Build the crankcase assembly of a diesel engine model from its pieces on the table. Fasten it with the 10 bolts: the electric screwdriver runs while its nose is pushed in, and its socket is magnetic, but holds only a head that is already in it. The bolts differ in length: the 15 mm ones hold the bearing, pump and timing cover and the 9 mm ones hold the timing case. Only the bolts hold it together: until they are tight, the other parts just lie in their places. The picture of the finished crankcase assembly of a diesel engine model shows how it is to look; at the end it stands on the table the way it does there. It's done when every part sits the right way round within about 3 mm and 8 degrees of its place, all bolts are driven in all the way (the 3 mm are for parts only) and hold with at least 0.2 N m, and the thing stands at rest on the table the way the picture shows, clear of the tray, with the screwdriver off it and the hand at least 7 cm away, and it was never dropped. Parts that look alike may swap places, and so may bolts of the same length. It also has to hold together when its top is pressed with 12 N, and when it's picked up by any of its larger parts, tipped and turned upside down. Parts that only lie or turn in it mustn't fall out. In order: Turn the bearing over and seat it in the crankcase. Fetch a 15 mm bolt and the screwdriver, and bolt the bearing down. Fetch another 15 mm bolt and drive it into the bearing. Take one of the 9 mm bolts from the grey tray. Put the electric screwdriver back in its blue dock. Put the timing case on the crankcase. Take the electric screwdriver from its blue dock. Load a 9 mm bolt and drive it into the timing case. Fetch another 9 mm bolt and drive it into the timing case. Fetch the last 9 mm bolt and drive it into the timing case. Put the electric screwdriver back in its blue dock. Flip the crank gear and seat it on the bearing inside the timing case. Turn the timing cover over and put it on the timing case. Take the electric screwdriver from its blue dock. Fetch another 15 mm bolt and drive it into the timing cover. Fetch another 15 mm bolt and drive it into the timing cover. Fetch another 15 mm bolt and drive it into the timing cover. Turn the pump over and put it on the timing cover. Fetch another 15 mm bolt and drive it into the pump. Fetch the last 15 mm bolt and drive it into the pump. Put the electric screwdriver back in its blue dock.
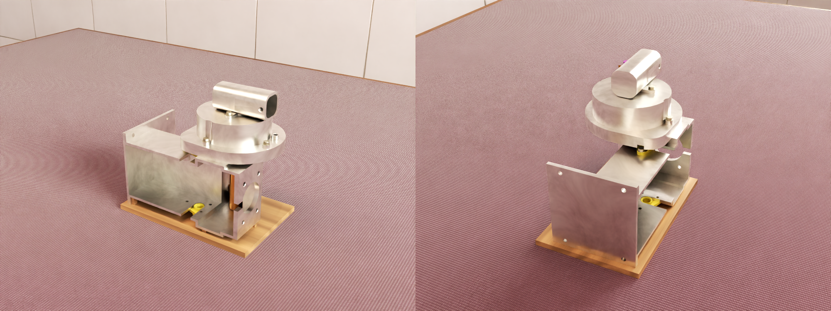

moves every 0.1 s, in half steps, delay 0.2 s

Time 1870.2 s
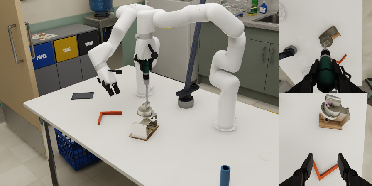C525 R452698682537585462463476410060e505599766 L502650644499600499411499454033e609599648

R469474532535470547500
R474478528533474538500
R479482521528478529500 L500498500
R488490513517486517500
R494494505508494509500
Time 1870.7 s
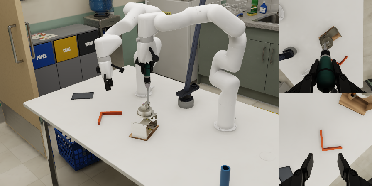C525 R444691691504600497495497400060e512600768 L502652644499600499411499454033e609599648

hold
hold
hold
hold
hold
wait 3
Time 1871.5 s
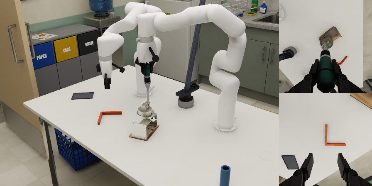C525 R443690692500600500498500400060e512601768 L502652644499600499411499454033e609599648

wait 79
L500502500
L498506501
L498510501
L498510501
L500508500
L500506500
L500502500
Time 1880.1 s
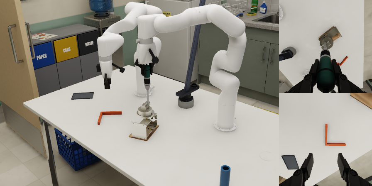C525 R443690692500600500498500400060e512601768 L502655644500600499411499454033e609599648

L500502500
hold
L500500500
L500500500
L500502500
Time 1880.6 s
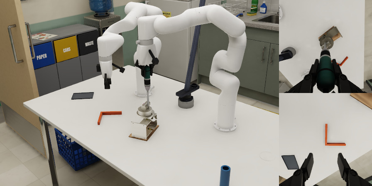C525 R443690692500600500498500400060e512601768 L502656644500600499411499454033e609599648

L500502500
L500502500
L500502500
hold
hold
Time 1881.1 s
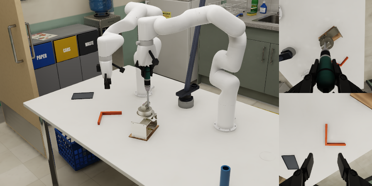C525 R443690692500600500498500400060e512601768 L502657644500600499411499454033e609599648

hold
hold
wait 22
L500500500
L500502500
L500504500
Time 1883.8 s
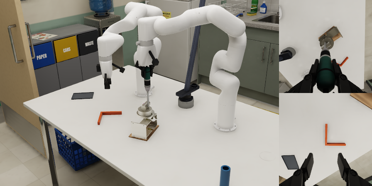C525 R443690692500600500498500400060e512601768 L502657644500600499411499454033e609599648

L500504500
L500506500
L500506500
L500510500
L500512500
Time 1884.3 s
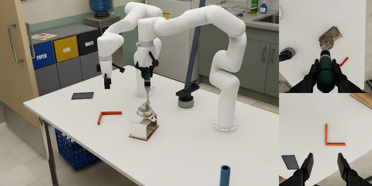C525 R443690692500600500498500400060e512601768 L502658644500600498411499454033e609599648

L500512500
hold
hold
hold
L502510499
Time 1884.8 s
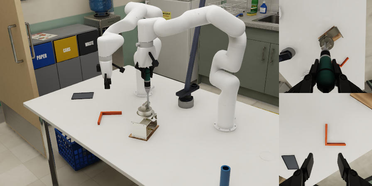C525 R443690692500600500498500400060e512601768 L502658644500600498411499454033e609599648

hold
hold
L500512500
hold
hold
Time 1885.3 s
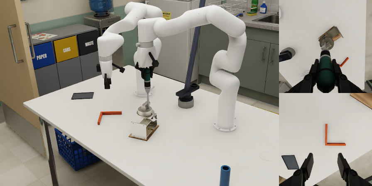C525 R443690692500600500498500400060e512601768 L502659644500600499411499454033e609599648

hold
hold
hold
hold
L502512499
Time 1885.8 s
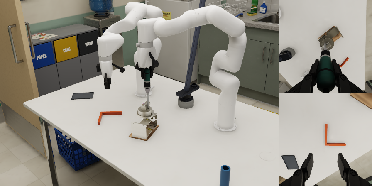C525 R443690692500600500498500400060e512601768 L502659644500600498411499454033e609599648

hold
hold
hold
hold
hold
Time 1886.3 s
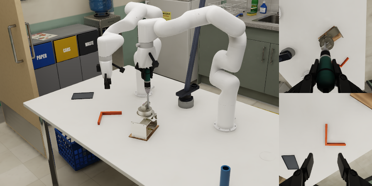C525 R443690692500600500498500400060e512601768 L502659644500600499411499454033e609599648

hold
L501510502
hold
hold
L500512500
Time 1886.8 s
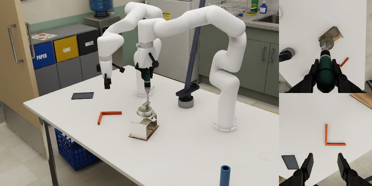C525 R443690692500600500498500400060e512601768 L502659644500600498411499454033e609599648

hold
hold
hold
hold
hold
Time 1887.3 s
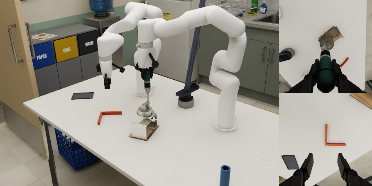C525 R443690692500600500498500400060e512601768 L502660644500600498411499454033e609599648

hold
hold
L502512499
hold
hold
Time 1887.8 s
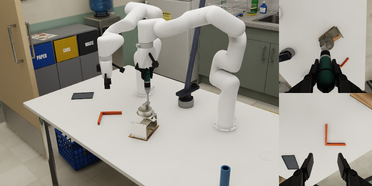C525 R443690692500600500498500400060e512601768 L502660644500600498411499454033e609599648

hold
hold
hold
hold
hold
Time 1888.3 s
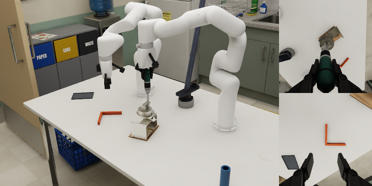C525 R443690692500600500498500400060e512601768 L502660644500600499411499454033e609599648

L500512500
hold
hold
hold
hold
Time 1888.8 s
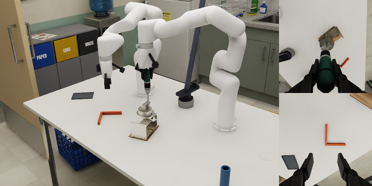C525 R443690692500600500498500400060e512601768 L502660644500600499411499454033e609599648

hold
hold
hold
L500506500
L500502500
L500500500501496502500
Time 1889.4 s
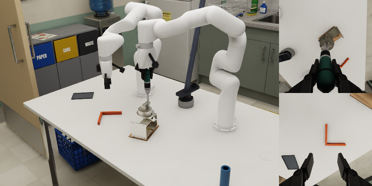C525 R443690692500600500498500400060e512601768 L502660644500600498411499454033e609599648

L502498499501492502500
L500498500501490502500
L500498500500492500500
L500498500500494500500
hold
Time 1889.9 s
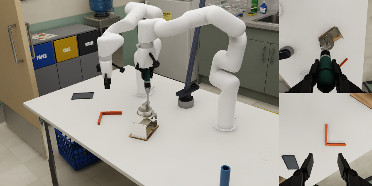C525 R443690692500600500498500400060e512601768 L502659644500600499414499448033e609599648

hold
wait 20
L501498502
hold
hold
L500496503
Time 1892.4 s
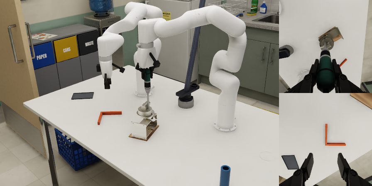C525 R443690692500600500498500400060e512601768 L502659644499600499415499448033e609599649

L500494503
L500492503
L500490500
L500490500
L500494500
hold
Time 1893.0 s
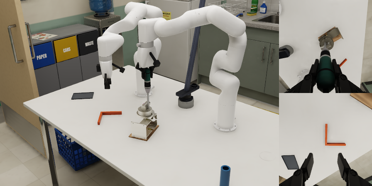C525 R443690692500600500498500400060e512601768 L502658644500600498415499448033e609599649

hold
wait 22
L500496500
L500490500
L500476500
L500464500
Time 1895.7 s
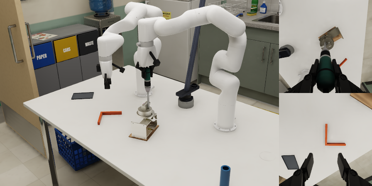C525 R443690692500600500498500400060e512601768 L503657644500600499415499448033e609599649

L500464500
L500472500
L499484498
hold
hold
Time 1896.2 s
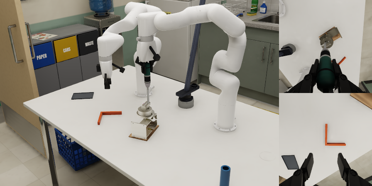C525 R443690692500600500498500400060e512601768 L502650644499600499415499448033e609599648

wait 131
L503498497
L506498492500498500500
L516498473500490500500
L529498451500482500500
L542500429500474500500
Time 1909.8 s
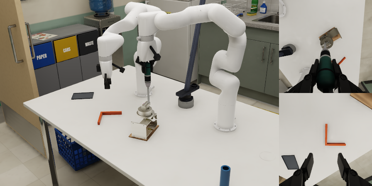C525 R443690692500600500498500400060e512601768 L504651642500600499416499445033e610599649

L552502416500470500500
L555504405500468500500
L556502406500468500500
L556502406500466500500
L556502406500466500500
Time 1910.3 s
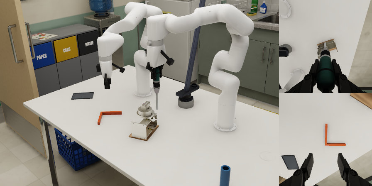C525 R443690692500600500498500400060e512601768 L517652620500600499433499425033e618600653

L555502405500466500500
L555502408500468500500
L558504405500466500500
L556502406500466500500
L553502409499468498500
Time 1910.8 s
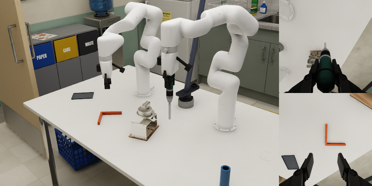C525 R443690692500600500498500400060e512601768 L533653593500600499462499407033e619600655

L554502406499468498500
L556502406500466500500
L556502406500466500500
L558502405500466500500
L556504406500468500500
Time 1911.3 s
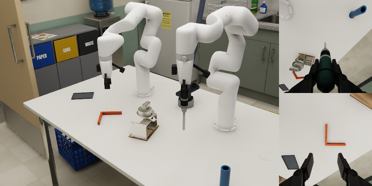C525 R443690692500600500498500400060e512601768 L546654570500600499489499401033e615599651

L558502405500468500500
L557504403499466498500
L555504405499466498500
L555504405497466500500
L556504406498468501500
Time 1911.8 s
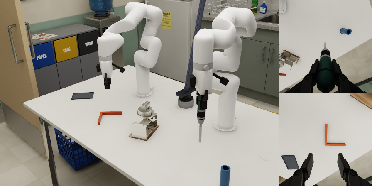C525 R443690692500600500498500400060e512601768 L562655543501600500522499402033e609598640

L555502408500468500500
L555506410500468500500
L553508417499470498500
L541510438497478500500
L523512459498486501500
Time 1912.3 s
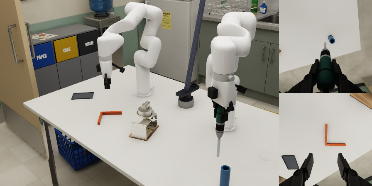C525 R443690692500600500498500400060e512601768 L576657520501600500548499412033e603601624

L511510480500492500500
L503504492
hold
hold
hold
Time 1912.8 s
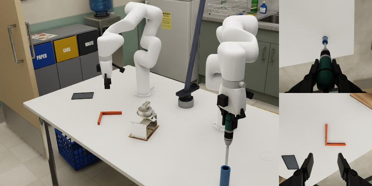C525 R443690692500600500498500400060e512601768 L578660516501600500552499415033e602602620

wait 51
L500500500
L500506500
L500514500
L500522500
L500530500
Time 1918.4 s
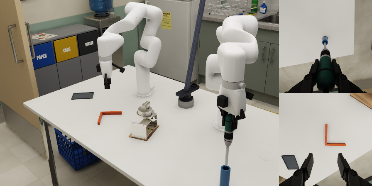C525 R443690692500600500498500400060e512601768 L578661516501600500552499415033e602602620

L500540500
L500550500
L500558500
L500564500
L500562500
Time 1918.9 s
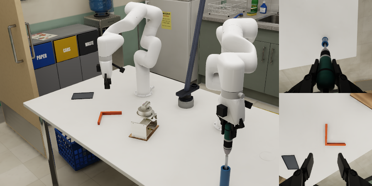C525 R443690692500600500498500400060e512601768 L578675516501600500552499415033e602602620

L500554500
L498540501
L498528501
L500520503
L500514500
